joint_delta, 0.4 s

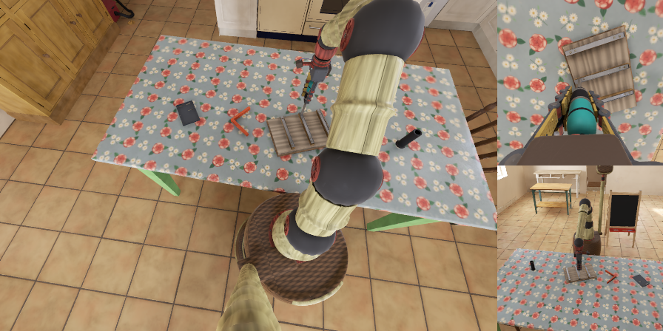R joints 29 20 25 81 1 54 81, 575 -300 928, -1 1 -100, -94 35 1, 34. Torso joints 155. Base. Camera 34 169 1623, 38 -13 -92, -31 -95 0

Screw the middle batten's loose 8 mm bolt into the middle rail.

R500499500501501499499466 B500500500
